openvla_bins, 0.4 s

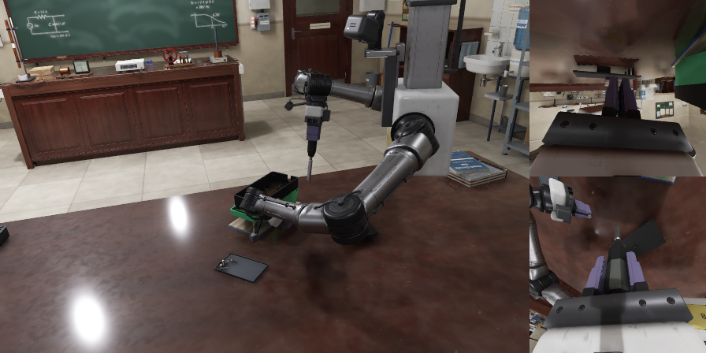R 166 -136 1370, -7 97 24, 30 -21 93, 29. L 80 151 1347, 65 42 64, -44 -48 76, 5. Base. Camera 779, -6 -91 -41

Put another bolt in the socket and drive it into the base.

137 144 119 126 141 135 1 159 110 149 135 108 74 18 128 128 128
